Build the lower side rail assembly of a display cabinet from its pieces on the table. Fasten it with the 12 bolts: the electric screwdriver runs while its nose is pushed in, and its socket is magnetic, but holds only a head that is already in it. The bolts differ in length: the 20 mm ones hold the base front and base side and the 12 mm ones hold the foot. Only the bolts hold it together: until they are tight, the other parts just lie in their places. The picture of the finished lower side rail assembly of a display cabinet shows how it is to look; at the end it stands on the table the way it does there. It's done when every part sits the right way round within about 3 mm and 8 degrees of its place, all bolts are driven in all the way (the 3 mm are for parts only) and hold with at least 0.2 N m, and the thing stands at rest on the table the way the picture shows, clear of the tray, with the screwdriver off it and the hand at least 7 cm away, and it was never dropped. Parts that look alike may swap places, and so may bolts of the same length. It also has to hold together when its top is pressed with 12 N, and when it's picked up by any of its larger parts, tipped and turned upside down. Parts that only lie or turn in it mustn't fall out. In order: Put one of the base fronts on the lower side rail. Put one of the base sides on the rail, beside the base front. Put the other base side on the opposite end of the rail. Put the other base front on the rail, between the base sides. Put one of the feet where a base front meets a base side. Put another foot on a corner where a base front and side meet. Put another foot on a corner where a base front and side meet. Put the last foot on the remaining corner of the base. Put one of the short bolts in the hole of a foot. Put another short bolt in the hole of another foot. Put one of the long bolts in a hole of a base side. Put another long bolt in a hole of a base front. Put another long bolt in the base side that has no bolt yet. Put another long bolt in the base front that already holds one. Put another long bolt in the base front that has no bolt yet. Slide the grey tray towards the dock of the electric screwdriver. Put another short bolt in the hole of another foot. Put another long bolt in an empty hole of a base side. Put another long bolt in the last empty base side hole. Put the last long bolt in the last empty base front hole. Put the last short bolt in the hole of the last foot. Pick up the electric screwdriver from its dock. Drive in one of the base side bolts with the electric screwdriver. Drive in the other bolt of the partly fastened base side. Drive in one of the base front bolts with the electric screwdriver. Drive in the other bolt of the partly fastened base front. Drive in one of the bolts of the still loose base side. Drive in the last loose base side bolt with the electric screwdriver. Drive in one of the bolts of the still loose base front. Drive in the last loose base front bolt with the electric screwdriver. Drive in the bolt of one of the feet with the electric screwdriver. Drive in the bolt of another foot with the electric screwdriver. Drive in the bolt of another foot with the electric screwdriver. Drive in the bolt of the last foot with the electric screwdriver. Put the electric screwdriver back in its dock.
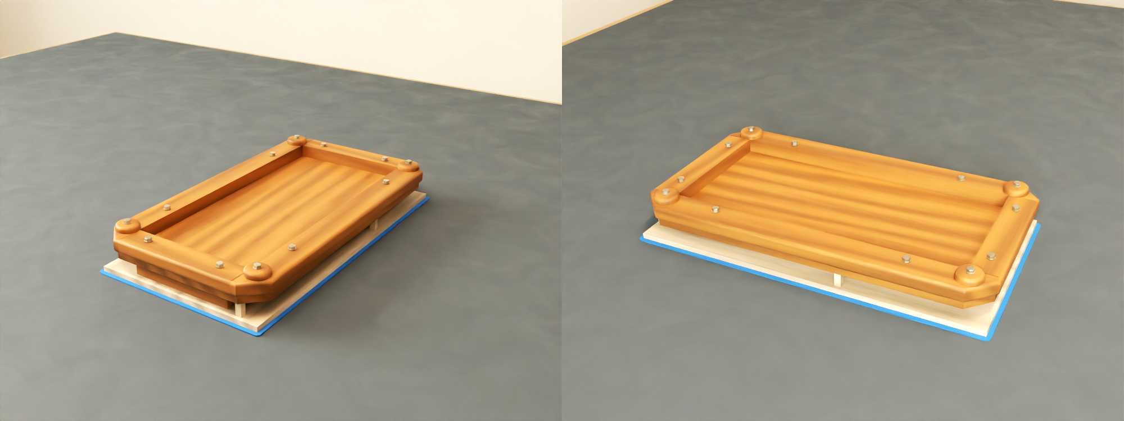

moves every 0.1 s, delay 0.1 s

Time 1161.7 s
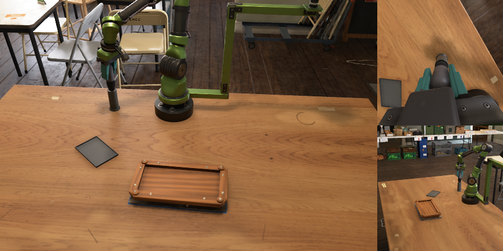C537 R419666551481598511547500588035e497579571

R500500500
hold
hold
hold
hold
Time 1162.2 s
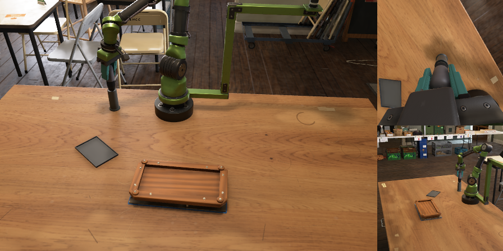C537 R419666551481598511547500588035e497579571

R500500500500500500527
hold
hold
hold
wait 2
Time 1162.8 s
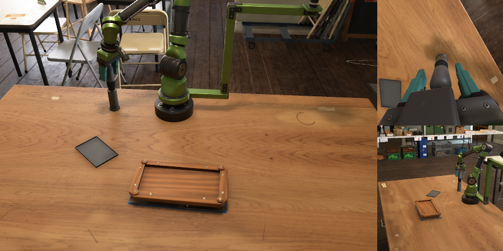C537 R419666551481598511547500588062e497579571

R501497500
R503488499
R504477497
R505467496
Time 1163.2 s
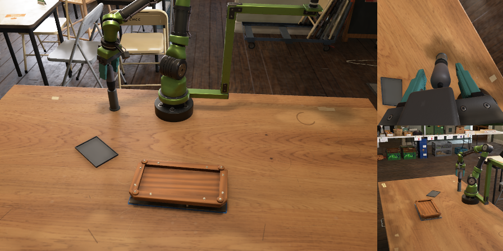C537 R420662550481598511547500588062e498580572

R505461497
R504462497e508505508
R503468498
R502478499
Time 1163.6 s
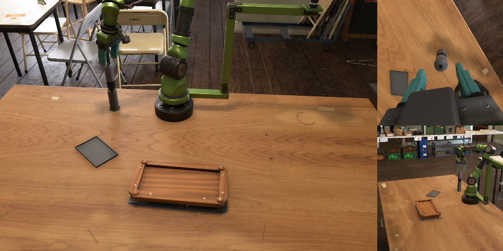C537 R422644549480598510547500588062e503582577

R501487499
R501494500
R500497500
hold
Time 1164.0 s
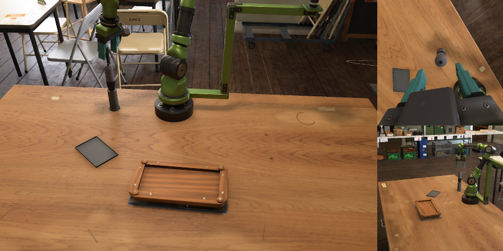C537 R422640549481598511547500588062e504582576

hold
R500500500
hold
hold
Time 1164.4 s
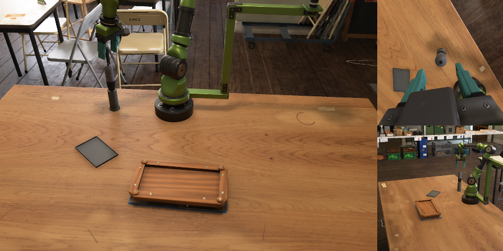C537 R422640549481598511547500588062e504582576

hold
hold
hold
hold
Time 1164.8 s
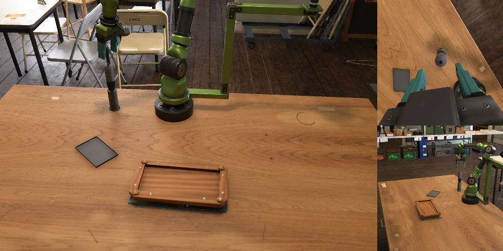C537 R422640549481598511547500588062e504582576

done
